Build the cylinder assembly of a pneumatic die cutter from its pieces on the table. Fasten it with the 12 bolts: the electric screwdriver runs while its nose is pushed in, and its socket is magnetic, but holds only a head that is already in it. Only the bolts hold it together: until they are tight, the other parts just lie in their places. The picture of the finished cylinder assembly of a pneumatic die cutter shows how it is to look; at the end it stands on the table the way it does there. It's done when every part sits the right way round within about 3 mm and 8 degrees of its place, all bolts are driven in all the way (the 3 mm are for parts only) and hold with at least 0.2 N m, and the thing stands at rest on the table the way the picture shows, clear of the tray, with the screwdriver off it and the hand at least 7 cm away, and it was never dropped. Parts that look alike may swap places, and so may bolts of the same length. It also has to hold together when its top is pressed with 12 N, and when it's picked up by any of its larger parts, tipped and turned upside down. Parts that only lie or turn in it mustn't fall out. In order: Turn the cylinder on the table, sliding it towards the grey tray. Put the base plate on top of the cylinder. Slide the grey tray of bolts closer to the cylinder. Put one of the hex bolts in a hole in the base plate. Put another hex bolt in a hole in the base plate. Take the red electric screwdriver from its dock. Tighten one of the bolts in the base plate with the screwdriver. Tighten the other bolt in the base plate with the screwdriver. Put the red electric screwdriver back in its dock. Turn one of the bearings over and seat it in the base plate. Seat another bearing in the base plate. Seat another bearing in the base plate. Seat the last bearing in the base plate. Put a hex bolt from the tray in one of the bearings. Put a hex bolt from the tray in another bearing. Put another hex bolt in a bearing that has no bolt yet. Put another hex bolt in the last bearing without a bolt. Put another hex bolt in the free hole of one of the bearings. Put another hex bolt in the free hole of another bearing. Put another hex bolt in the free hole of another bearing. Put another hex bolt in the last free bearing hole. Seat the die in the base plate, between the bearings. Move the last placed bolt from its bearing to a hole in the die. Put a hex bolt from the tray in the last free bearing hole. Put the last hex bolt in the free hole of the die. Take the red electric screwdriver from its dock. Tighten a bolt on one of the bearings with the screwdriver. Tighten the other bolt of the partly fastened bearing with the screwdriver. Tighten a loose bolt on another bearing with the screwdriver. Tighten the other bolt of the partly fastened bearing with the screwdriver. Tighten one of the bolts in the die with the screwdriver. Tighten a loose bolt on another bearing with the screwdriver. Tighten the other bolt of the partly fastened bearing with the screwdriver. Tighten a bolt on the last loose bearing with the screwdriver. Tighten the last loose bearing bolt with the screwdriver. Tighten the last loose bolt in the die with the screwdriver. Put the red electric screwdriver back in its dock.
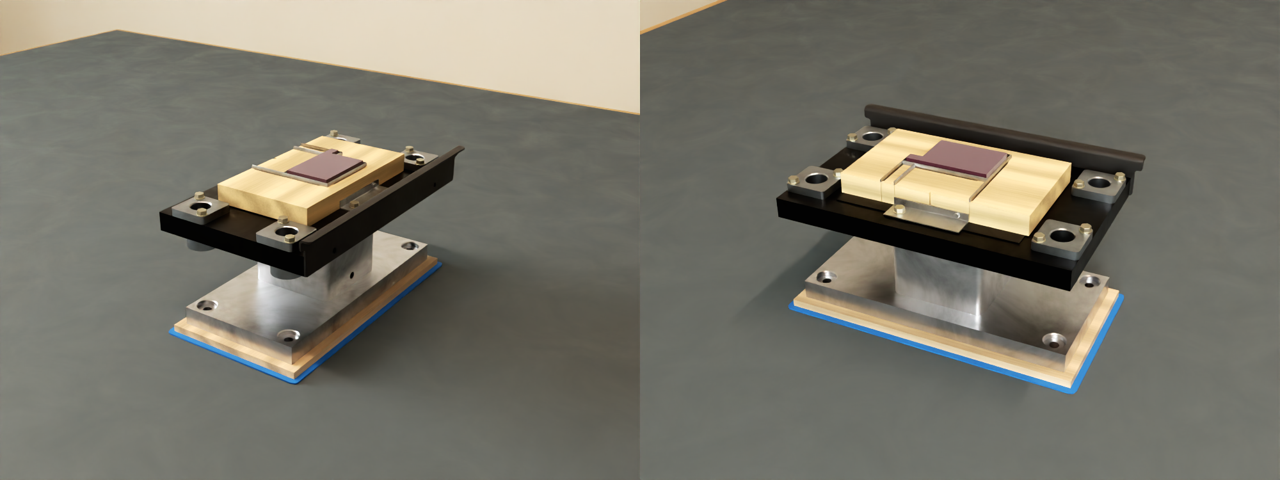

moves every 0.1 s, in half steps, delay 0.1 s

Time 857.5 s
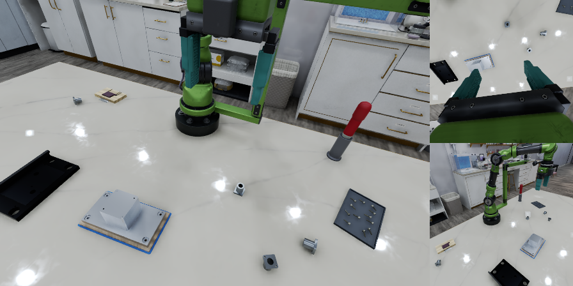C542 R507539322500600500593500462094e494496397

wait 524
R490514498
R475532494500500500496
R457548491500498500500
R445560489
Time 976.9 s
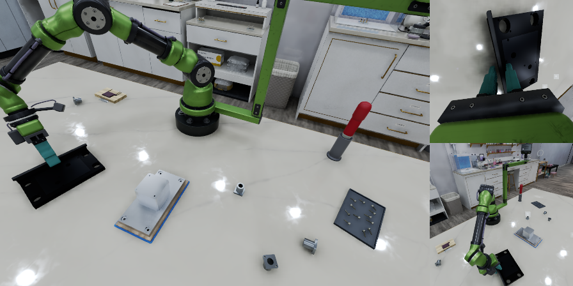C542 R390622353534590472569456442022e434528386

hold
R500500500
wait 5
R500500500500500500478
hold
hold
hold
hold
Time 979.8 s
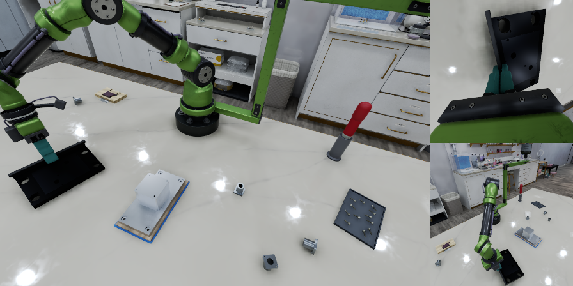C542 R391617352518597485574476437006e443521381

R514466490519500521500
R514468490519500521500
R512470488519500521500
R512472488519500521500
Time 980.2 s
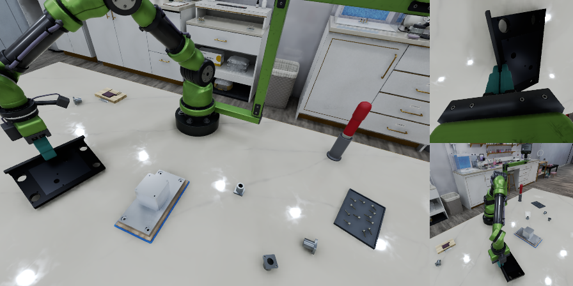C542 R393611350500600500577500436006e455515376

R515474486519500521500
R517474487519500521500e558498469
R519474485519500521500
R521476481521500522500
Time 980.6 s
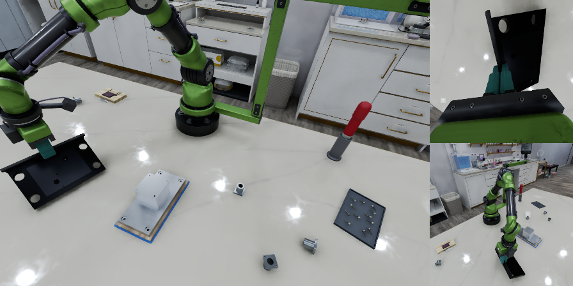C542 R396606348482597515574524437006e467513370

R519478481521498522500
R519480481518498523500
R521480481518500523500
R523482482520500524500
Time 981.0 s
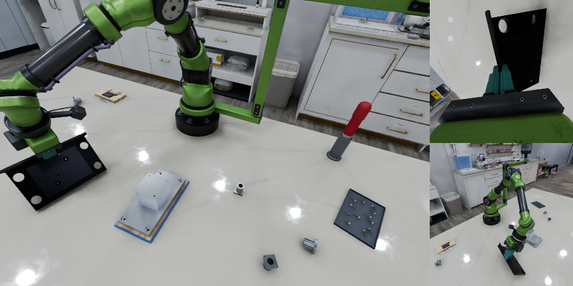C542 R400602344465589530568546443006e479516363

R523484482520500524500
R524486480520500524500
R524488480520500524500
R523490482518500523500
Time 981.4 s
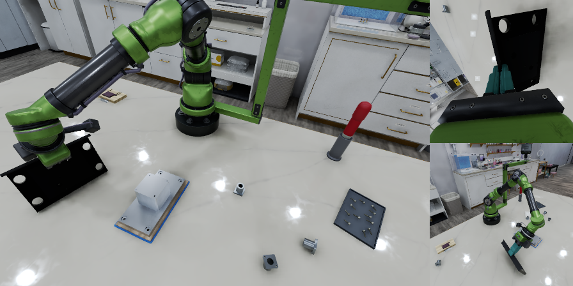C542 R405599340451577541559564451006e491522357

R523492482520500524500
R524492480520500524500
R522494479520500524500
R519498481517500521500
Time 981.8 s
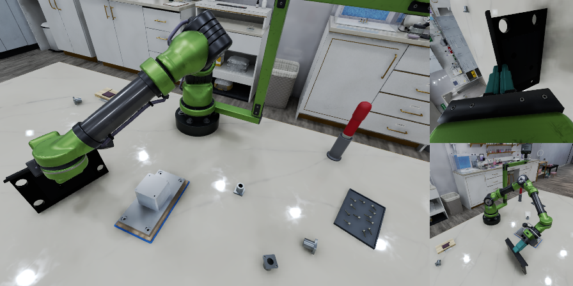C542 R410597336438557553544582464005e500531351

R516498489513500517500
R512498492510500512500
R507498495507500507500
R503498496
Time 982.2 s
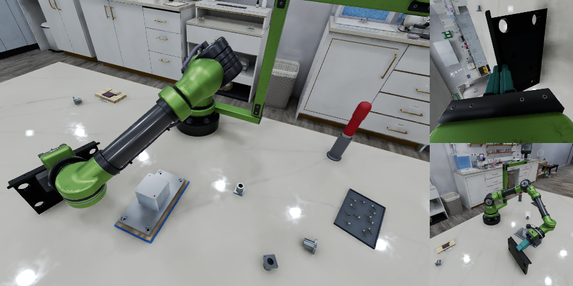C542 R414597332431543558533590472005e505539347

R502498498502500502500
hold
hold
R500498500502500502500
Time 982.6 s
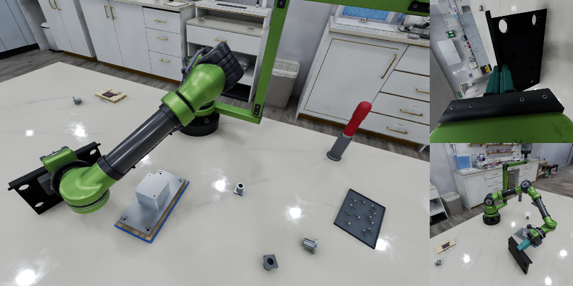C542 R414597332431541559532591474005e506541347

hold
hold
hold
hold
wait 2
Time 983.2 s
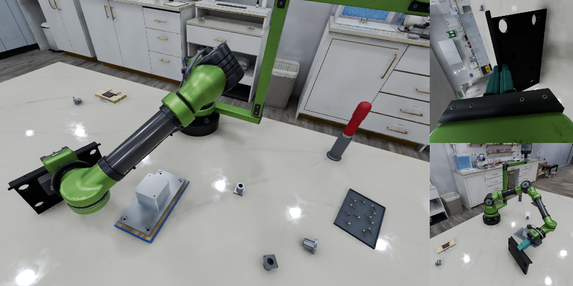C542 R414597332430541559531591474005e506541347

hold
hold
hold
hold
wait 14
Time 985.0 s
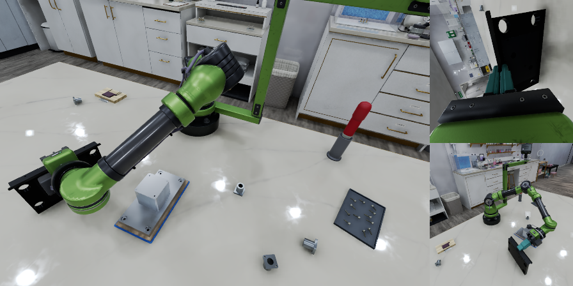C542 R414597332430541559531591474005e506541347

hold
hold
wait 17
R500502500502500502518
hold
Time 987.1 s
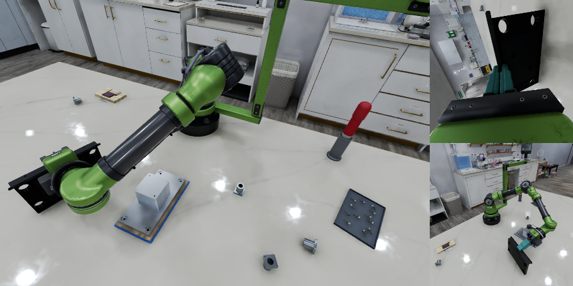C542 R415597332430541559532591474005e506541347

hold
hold
hold
hold
